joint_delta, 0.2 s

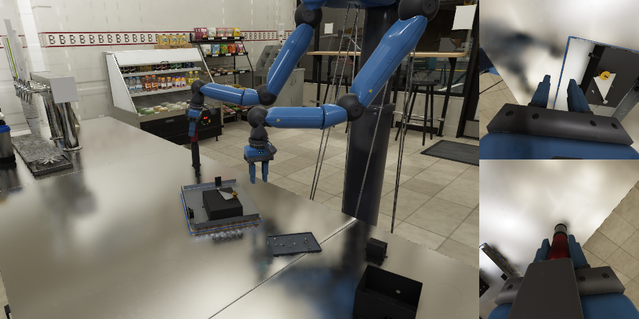R joints 51 22 81 1 -91 -6, 419 -630 172, 14 -15 -98, -71 -71 0, 37. L joints -35 26 67 0 -92 -80, 501 -79 126, 1 0 -100, 91 -42 0, 35. Torso joints 778. Base. Camera 1241 693 597, -61 -72 -35, -76 65 -3

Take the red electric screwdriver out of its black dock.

R499501523500478501464 L528485525500490462475 B500500500
